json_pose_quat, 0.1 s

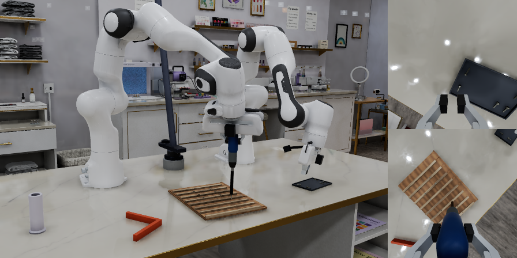R 540 -82 238, -23 27 -93, 76 65 0, 34. L 537 293 73, -9 -23 -97, -48 86 -16, 14. Camera 1574 -923 509, -82 54 -17, 55 84 1
{"right": {"position": [0.540, -0.082, 0.238], "rotation": [0.165, -0.412, -0.893, -0.074], "gripper": 0.034}, "left": {"position": [0.537, 0.293, 0.073], "rotation": [0.069, 0.241, -0.963, 0.100], "gripper": 0.014}}

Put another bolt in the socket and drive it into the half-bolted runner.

{"right": {"position": [0.540, -0.082, 0.239], "gripper": 0.000}, "left": {"position": [0.542, 0.340, 0.066], "rotation": [0.030, 0.164, -0.985, 0.044]}}
